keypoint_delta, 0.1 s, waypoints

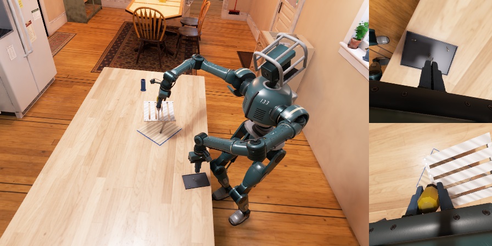R -84 914 1255, -30 95 0, 0 0 100, 28. L 171 1095 892, 1 98 -22, -96 -5 -28, 2. Base. Camera 1180, 6 64 76, 100 -9 0

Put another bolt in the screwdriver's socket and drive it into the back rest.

R499505501502499511502500485 L491492507502504514493503512 B500501500
